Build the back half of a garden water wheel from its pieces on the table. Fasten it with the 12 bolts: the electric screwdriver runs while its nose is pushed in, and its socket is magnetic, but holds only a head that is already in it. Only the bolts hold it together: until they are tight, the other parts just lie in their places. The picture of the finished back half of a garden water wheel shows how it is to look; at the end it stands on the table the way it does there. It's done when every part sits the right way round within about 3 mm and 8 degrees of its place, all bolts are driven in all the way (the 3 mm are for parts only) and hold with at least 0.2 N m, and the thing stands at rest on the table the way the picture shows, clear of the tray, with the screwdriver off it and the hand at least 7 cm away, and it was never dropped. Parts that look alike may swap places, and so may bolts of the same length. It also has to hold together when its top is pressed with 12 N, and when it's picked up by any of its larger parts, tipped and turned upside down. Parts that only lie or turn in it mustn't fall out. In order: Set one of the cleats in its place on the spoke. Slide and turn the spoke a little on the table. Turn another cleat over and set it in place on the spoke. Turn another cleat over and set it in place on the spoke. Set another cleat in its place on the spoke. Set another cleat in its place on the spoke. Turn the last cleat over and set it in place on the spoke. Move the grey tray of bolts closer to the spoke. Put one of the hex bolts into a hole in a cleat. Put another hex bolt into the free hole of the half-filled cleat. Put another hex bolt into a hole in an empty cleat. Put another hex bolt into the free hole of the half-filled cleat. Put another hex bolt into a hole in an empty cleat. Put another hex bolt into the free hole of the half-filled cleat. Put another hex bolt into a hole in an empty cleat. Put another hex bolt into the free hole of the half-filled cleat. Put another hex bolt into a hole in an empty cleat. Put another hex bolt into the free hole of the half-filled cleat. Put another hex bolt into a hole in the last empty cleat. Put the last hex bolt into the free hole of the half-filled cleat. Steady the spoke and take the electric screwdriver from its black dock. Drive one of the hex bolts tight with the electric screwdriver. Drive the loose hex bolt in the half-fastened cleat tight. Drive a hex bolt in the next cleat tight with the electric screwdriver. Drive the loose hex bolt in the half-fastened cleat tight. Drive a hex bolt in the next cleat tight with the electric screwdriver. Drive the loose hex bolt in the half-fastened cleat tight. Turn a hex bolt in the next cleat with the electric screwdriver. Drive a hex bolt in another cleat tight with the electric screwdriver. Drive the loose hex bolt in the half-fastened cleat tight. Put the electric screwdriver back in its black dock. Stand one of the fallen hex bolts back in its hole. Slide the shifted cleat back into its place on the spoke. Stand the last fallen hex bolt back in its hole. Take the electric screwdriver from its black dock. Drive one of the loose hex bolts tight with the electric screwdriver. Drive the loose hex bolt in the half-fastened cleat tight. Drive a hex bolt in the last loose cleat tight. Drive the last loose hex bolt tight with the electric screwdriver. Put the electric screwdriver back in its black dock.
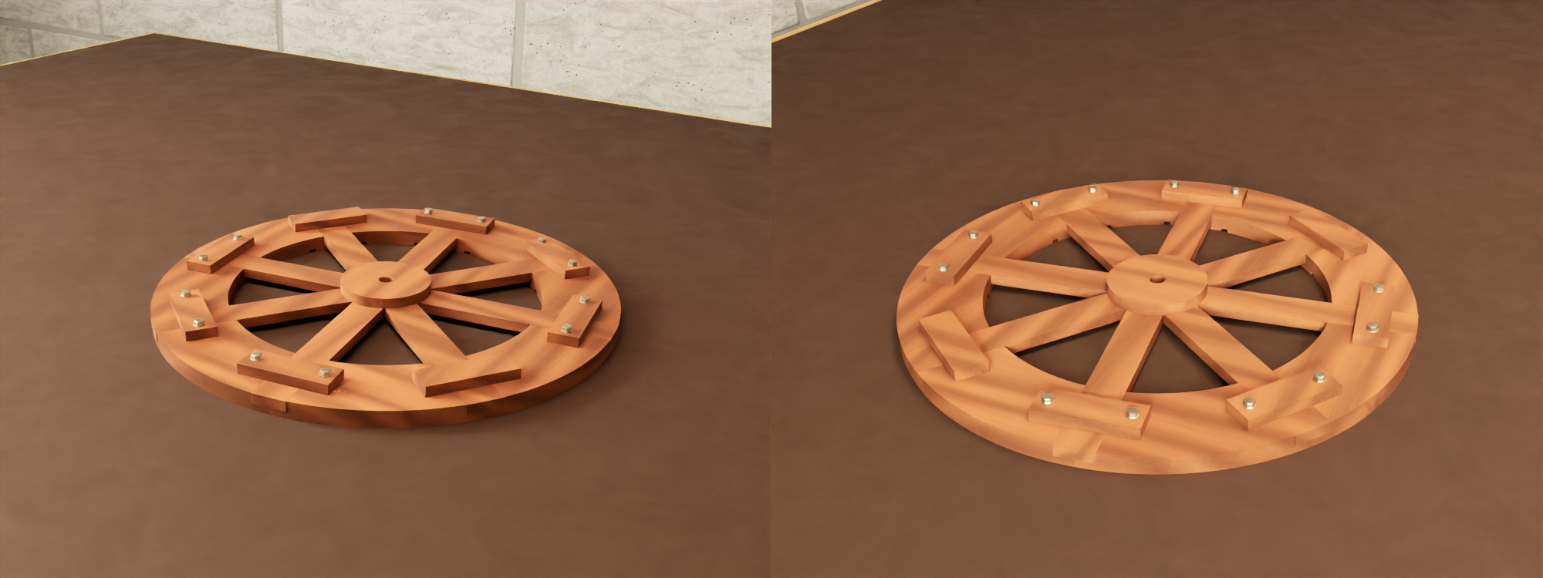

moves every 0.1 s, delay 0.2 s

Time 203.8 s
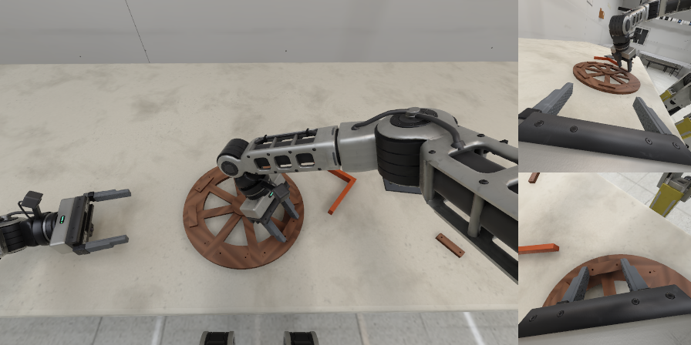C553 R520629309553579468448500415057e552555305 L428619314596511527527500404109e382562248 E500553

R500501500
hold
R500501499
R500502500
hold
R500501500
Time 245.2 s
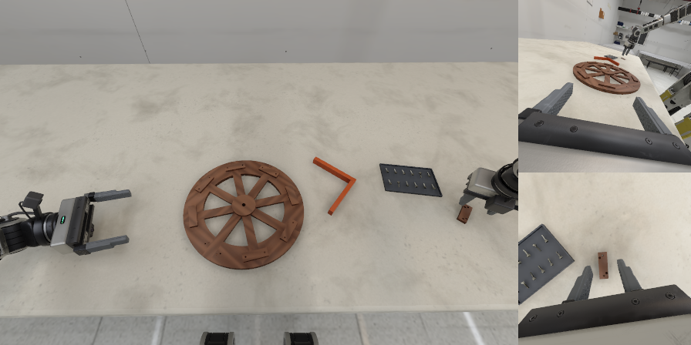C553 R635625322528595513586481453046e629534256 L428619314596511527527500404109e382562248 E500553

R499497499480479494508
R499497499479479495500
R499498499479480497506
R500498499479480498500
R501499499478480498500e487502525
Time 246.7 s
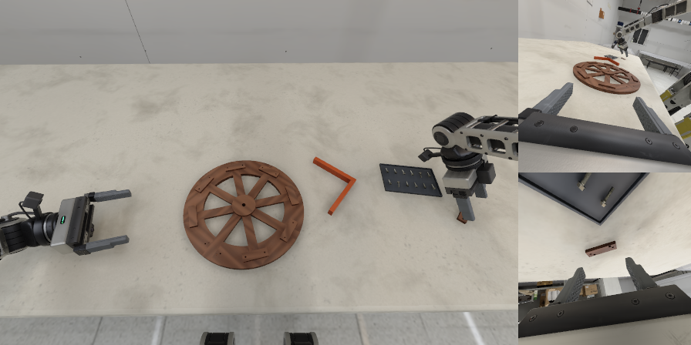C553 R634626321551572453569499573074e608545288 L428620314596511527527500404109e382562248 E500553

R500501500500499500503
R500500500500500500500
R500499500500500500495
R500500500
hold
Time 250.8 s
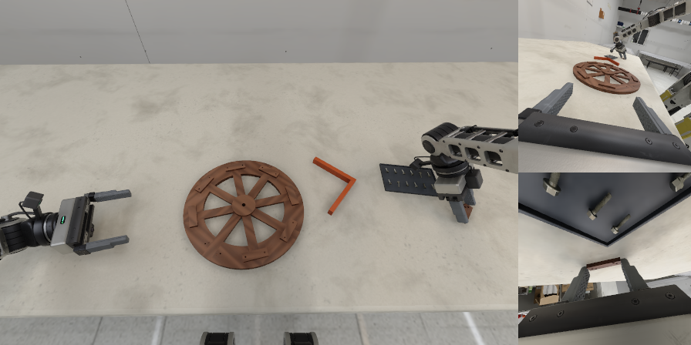C553 R634631321550573453567501574057e605548289 L428620314596511527527500404109e382562248 E500553

R477485495504497519500
R467487492505495524500
R458491489507494527500
R453494487509493529500
R451494487510492530500
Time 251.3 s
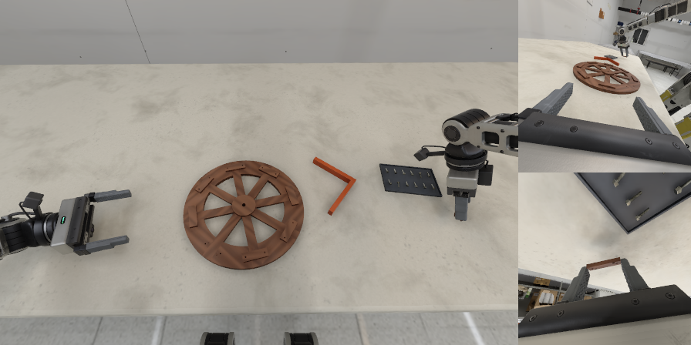C553 R619625318523590464557517580057e619538277 L428620314596511527527500404109e382563248 E500553

R450496488511492530500
R449500488512492529500
R449504489513492528500
R450506490514492528500
R452508491515493527500e504502486
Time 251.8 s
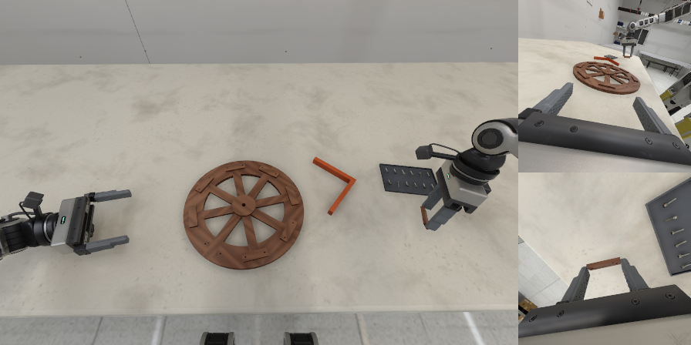C553 R594623312480597483534523591057e627536260 L428620314596511527527500404109e382563248 E500553

R454511492516493526500
R460513493515494524500
R470515494513496519500
R481514496510497514500
R489512497507498509500
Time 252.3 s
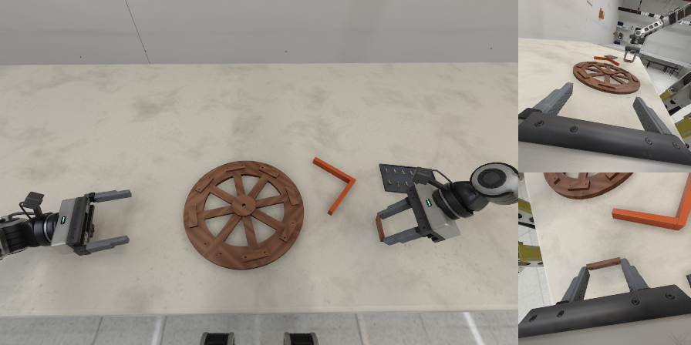C553 R569629307437577504513506599057e628541255 L428620314596511527527500404109e382563248 E500553

R495509499504499505500
R498505499
R500502499
hold
R500501500
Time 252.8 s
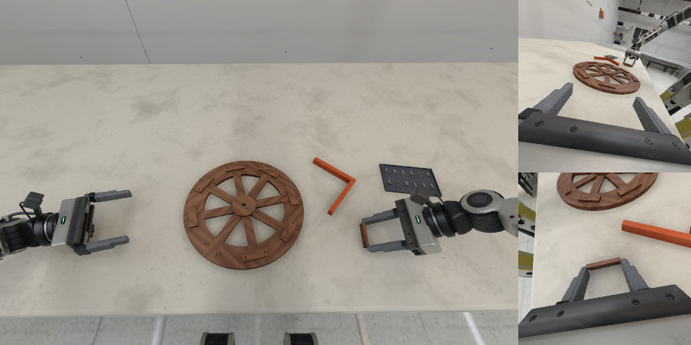C553 R566633306430571507510500599057e627544255 L428620314596511527527500404109e382563248 E500553

hold
R500500500
R500500500500500500514
R500500500500500500510
hold
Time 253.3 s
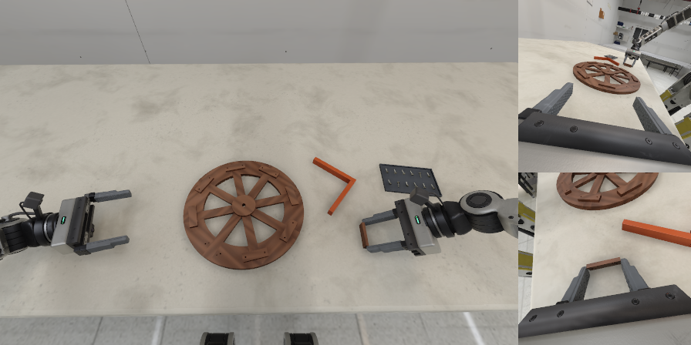C553 R566633306430571507510500599069e627544255 L428620314596511527527500404109e382563248 E500553

hold
R500499500
R499496500
R499492500
R500488500
R501487500
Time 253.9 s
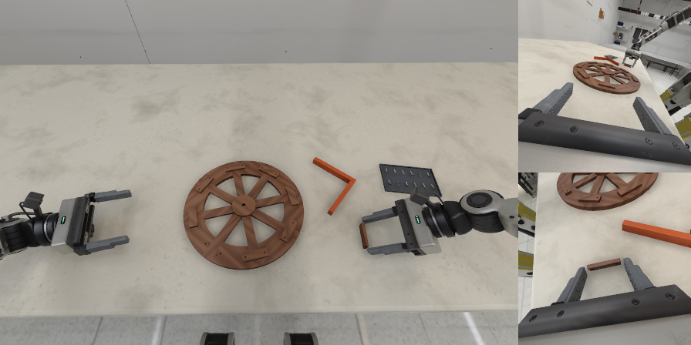C553 R565632306430571507510500599067e628543255 L428620314596511527527500404109e382563248 E500553

R501489500
R500493500
hold
hold
hold
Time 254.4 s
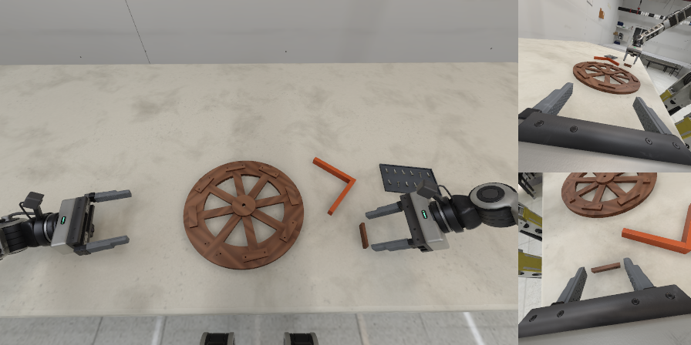C553 R566627306430571507510500599067e629541253 L428620314596511527527500404109e382563248 E500553

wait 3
R500499500
R500497500499500500504
R501495500496498499500
R500494500493495499500
R499494500488492497500
R498493500484490495500e492502526
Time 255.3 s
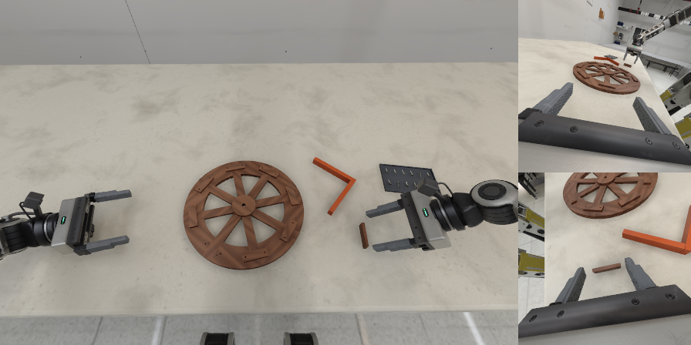C553 R566625306430572503508504600071e628541255 L428620314596511527527500404109e382563248 E500553

R498493501481488492500
R498493501480487488500
R498494500481486484500
R499495500484487481500
R499496500488488477500
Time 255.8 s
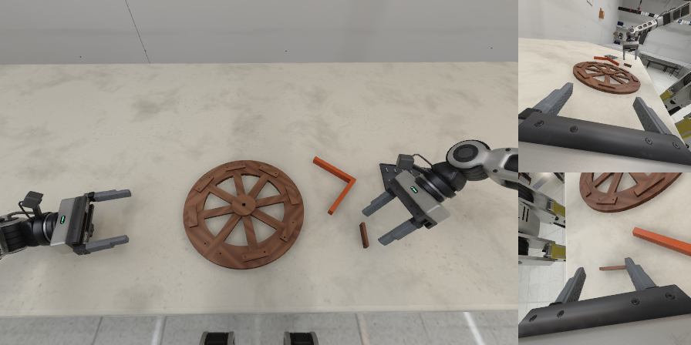C553 R565621306445576465491537593071e621542272 L428619314596511527527500404109e382562248 E500553

R498497500492488474500
R498499500496490473500e475492532
R498500500500491472500
R498500500504492472500
R498501500507493473500
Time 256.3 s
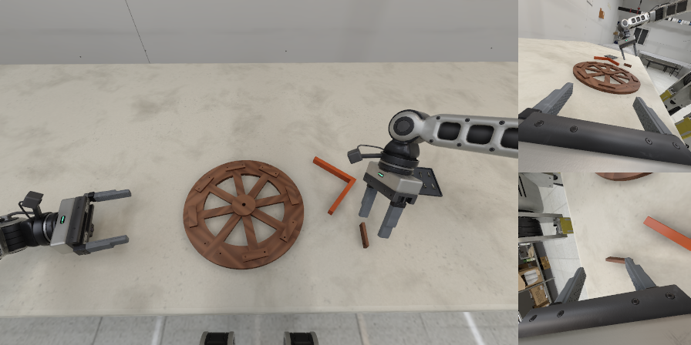C553 R564620306498583444497556583071e608539290 L428619314596511527527500404109e382562248 E500553

R499502500511494473500
R499503500514495474500
R499504500516496476500
R499504500518496478500e473498515
R499505500519496481500
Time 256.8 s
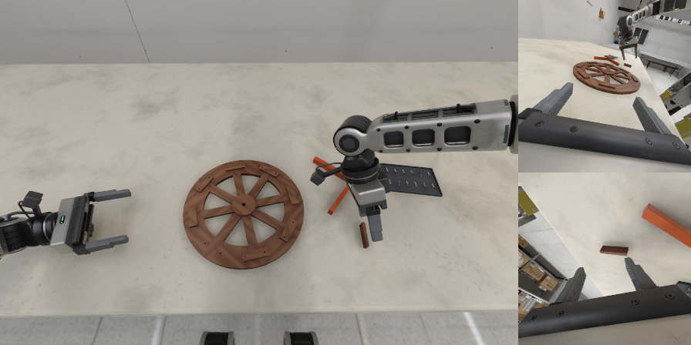C553 R564621306546582465511534593071e594538300 L428619314596511527527500404109e382562248 E500553

R499507501517497484500
R500509500513498488500
R500508500510498492500
R500506500506499495500
R500505500
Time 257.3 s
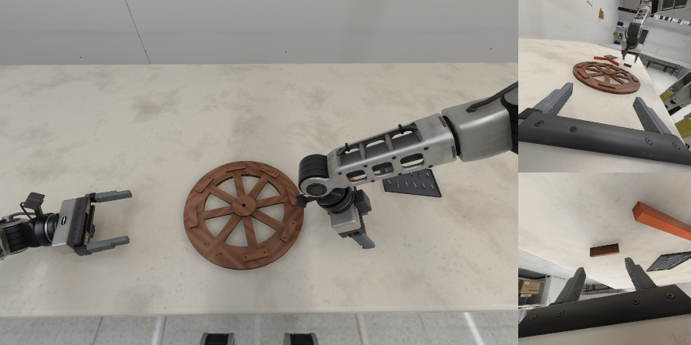C553 R564625306568573489511504599071e582542305 L428620314596511527527500404109e382563248 E500553

R500504499500500499500
hold
R500500500
hold
hold
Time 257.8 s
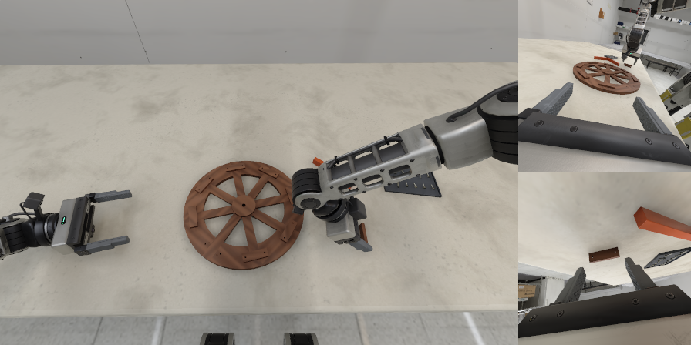C553 R564627306570571492511500599071e581543305 L428620314596511527527500404109e382563248 E500553

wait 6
R500502500
R500505500
R500508500500499500500
R500511501
R500512501
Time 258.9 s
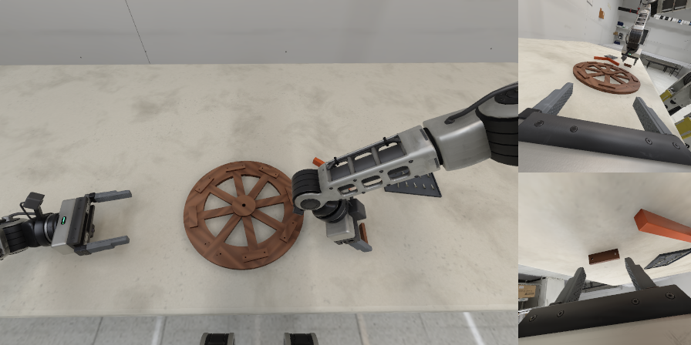C553 R564629306570571492510500599071e580544305 L428620314596511527527500404109e382563248 E500553

R500510500
R500506500
R500504499
hold
hold
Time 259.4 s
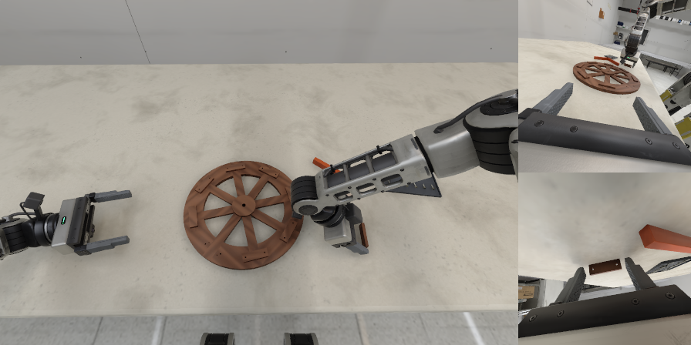C553 R564634306571571493510500599071e579547305 L428620314596511527527500404109e382563248 E500553

R500500500500500500476
hold
hold
hold
hold
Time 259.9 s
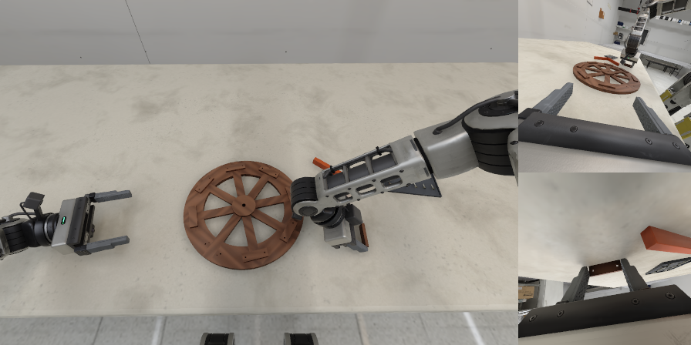C553 R564634306571571493510500599058e579547305 L428620314596511527527500404109e382563248 E500553

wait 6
R500498500500500501500
R499495500499499501500
R496491500497498503500
R491487499494498506500
R482485499490496510500
R473484498487494514500
R464486498485492517500e500489503
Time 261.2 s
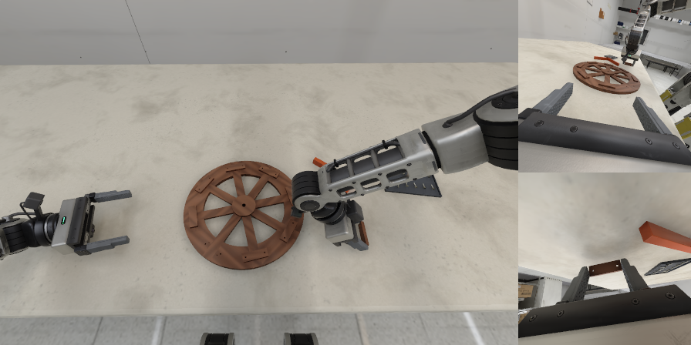C553 R559628306564576489505510599058e582543305 L428620314596511527527500404109e382563248 E500553

R457489498484491519500
R451491498483490521500
R448493498484489522500
R448495497486489523500
R448496495487489523500e487509502
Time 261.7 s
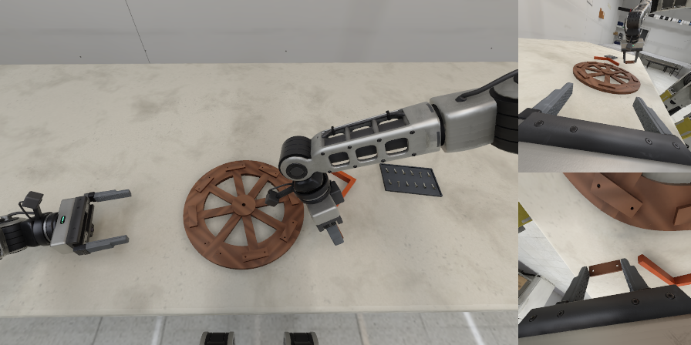C553 R538622305539588474482535592058e579541306 L428619314596511527527500404109e382562248 E500553

R448498495488489524500
R449500495489489524500
R450502493490489525500
R450503492491489525500
R449504493492489526500e480520495
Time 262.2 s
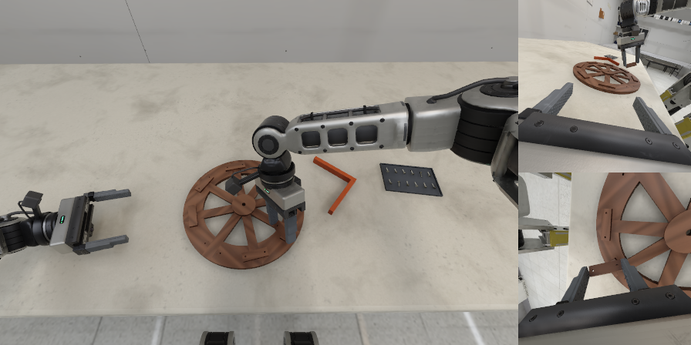C553 R509620302506590458446538575058e571549306 L428619314596511527527500404109e382562248 E500553

R449505495493490526500
R454508496494491525500
R461512495496492523500
R470513496497494519500
R479512498498496514500
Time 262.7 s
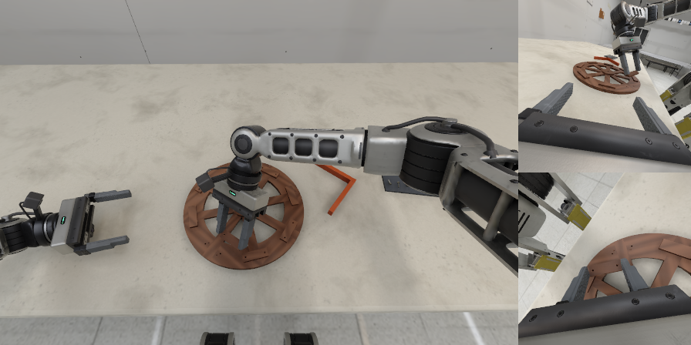C553 R482624299474578443420515558058e559562302 L428620314596511527527500404109e382563248 E500553

R489510499499498508500
R497507499500499504500
R500504499
hold
R500500500500500500500
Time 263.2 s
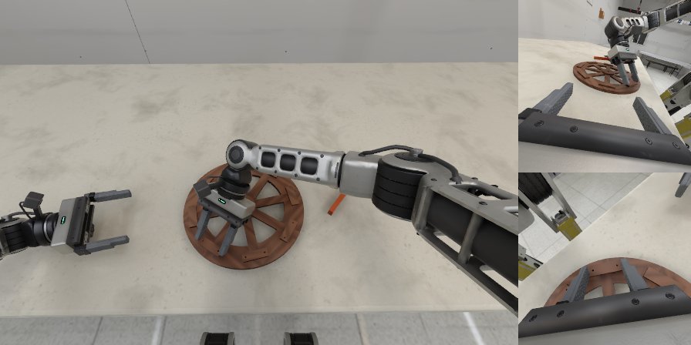C553 R474629298463571440415500553058e555568298 L428620314596511527527500404109e382563248 E500553

R500500500
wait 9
R501500500
R501501500
R502502501
R501502500500499499500
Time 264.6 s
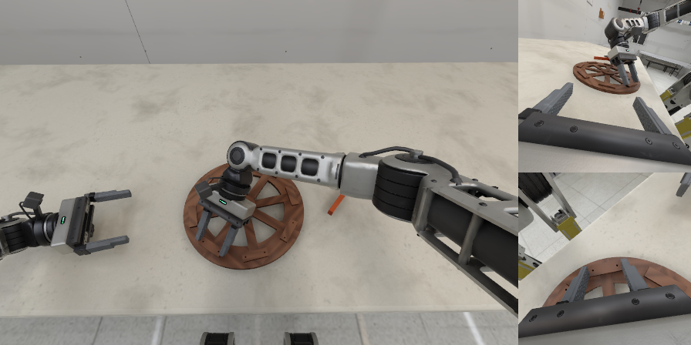C553 R475629298463571440415500553058e555568298 L428620314596511527527500404109e382563248 E500553

R501502500
R500502500
R501502500
hold
R500502500
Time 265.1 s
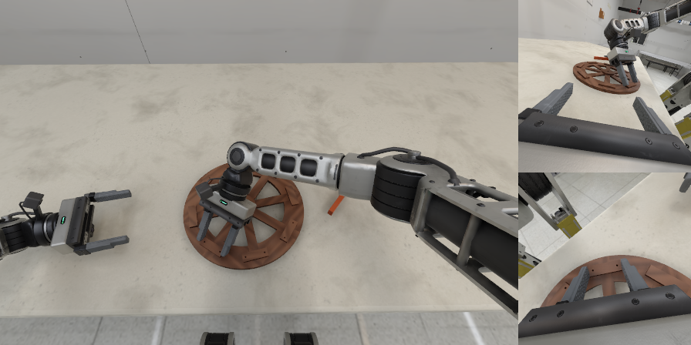C553 R475630298464571439415501552058e554568298 L428620314596511527527500404109e382563248 E500553

R500502499
R501502499
R501502500
R501502500
hold
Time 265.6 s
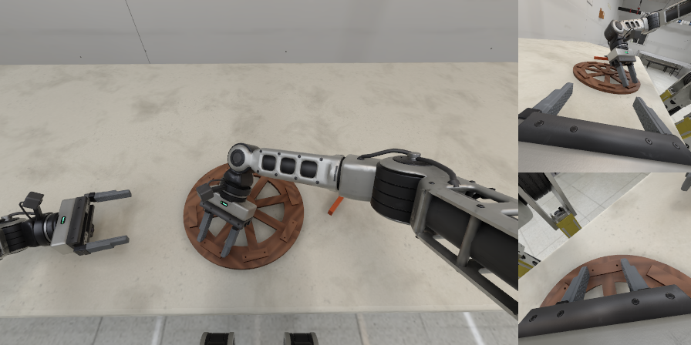C553 R475631298464571439415501552058e554568298 L428620314596511527527500404109e382563248 E500553

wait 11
R501502500500500500514
R501502500500500500510
hold
hold
R500500500
R500498500
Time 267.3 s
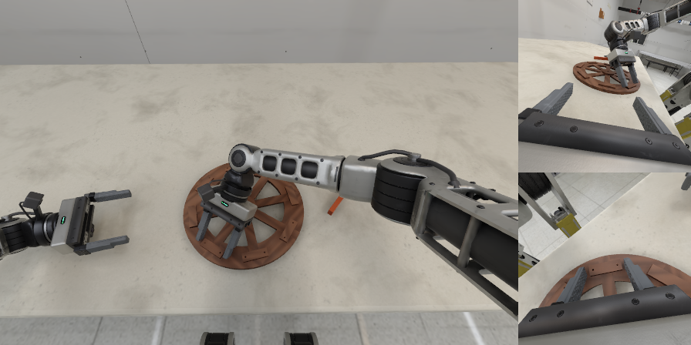C553 R475631298463571439415500552068e554569298 L428620314596511527527500404109e382563248 E500553

R500495500
R500489501e504493506
R499486500
R500488500
R500492500
hold
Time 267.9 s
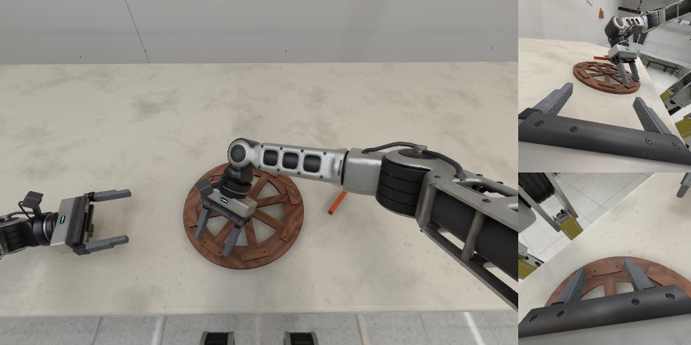C553 R475626298464571439415501552068e556566300 L428619314596511527527500404109e382562248 E500553

hold
hold
R500499500
hold
hold
hold
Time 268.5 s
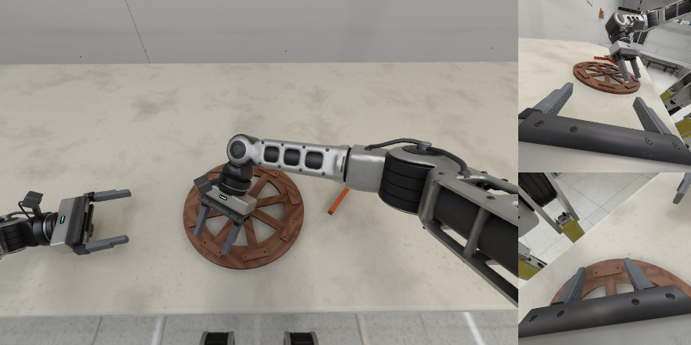C553 R475624298464571439415501552068e557565300 L428619314596511527527500404109e382562248 E500553

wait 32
R500499500
R501497500501500499505
R506495502501501498500
R513494505501503497505
R523494508501504495500
R532495511501505493507
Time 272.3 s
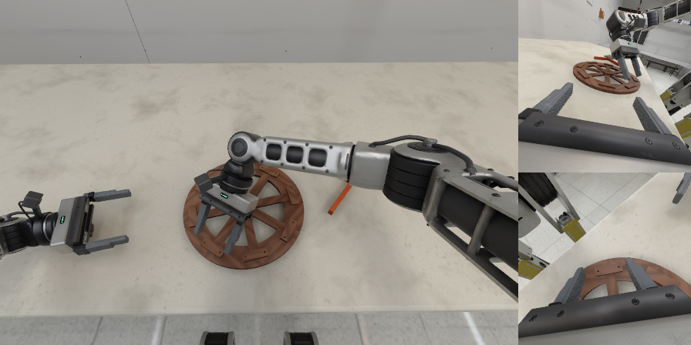C553 R478623299464573441416502554075e560564301 L428619314596511527527500404109e382562248 E500553

R540495515502507492500e533486503
R546496517503509490507
R548497518503509490500
R548498518503509490507
R548496518503510490500
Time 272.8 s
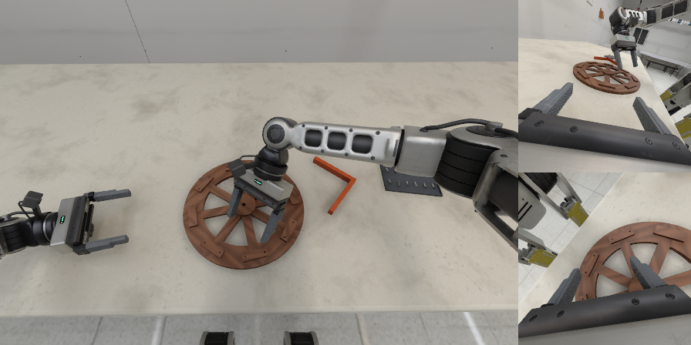C553 R503620308469581450427513567095e578557301 L428619314596511527527500404109e382562248 E500553

R548495517503510490506e531482494
R548495517503510490500
R548496519504510490505
R548498519504510491500
R548499519504511492500
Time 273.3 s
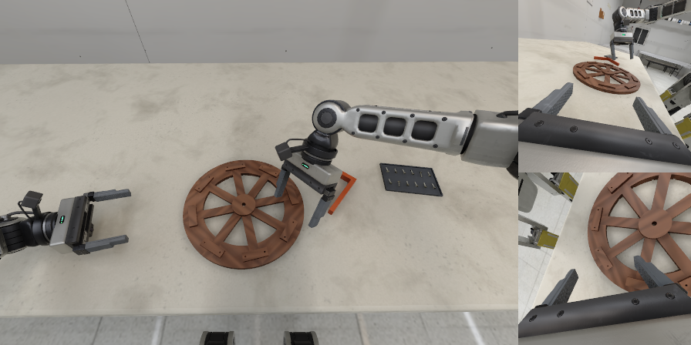C553 R524619312476589461444520580107e591550292 L424620309596511526526500404109e378564244 E500553

R549500520504511492500e520487489
R550501521504511491500
R550503521505511492500
R549504519505511493500
R549504518505511493500
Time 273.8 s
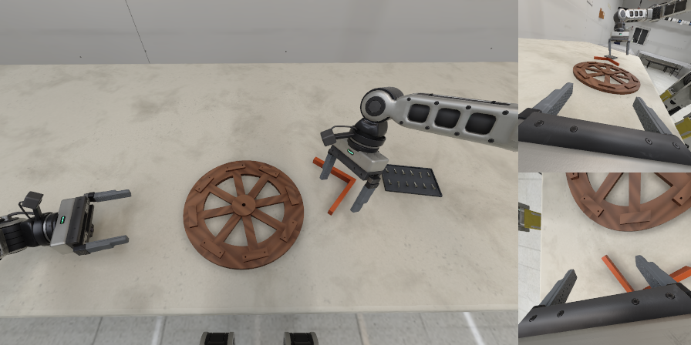C553 R554618328483595472465520591107e606543290 L428620314596511527527500404109e382563248 E500553

R549505518506511493500
R548506519506512493500e509494492
R547506521506512493500
R547506521506512494500
R549507516506511494500
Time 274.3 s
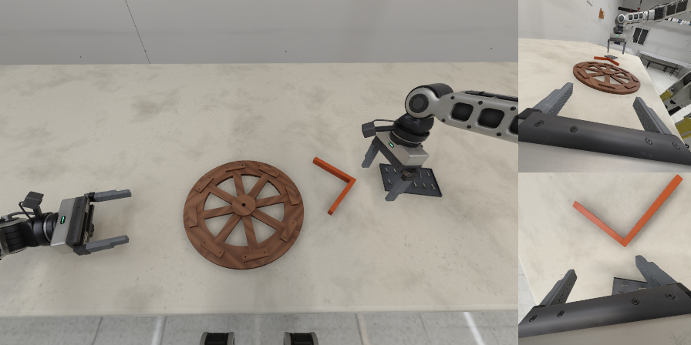C553 R584622340492599487491512599107e612541285 L428620314596511527527500404109e382562248 E500553

R547509514506511494500
R541511514506511495500
R532511513505509496500
R523508510504506497500
R514506506503504498500
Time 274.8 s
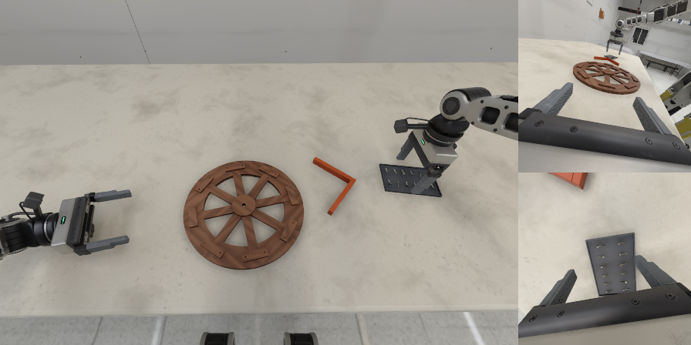C553 R605627347498600497510503599107e613543283 L428620314596511527527500404109e382563248 E500553

R507505503502502499500
R502503502501501500500
hold
hold
hold
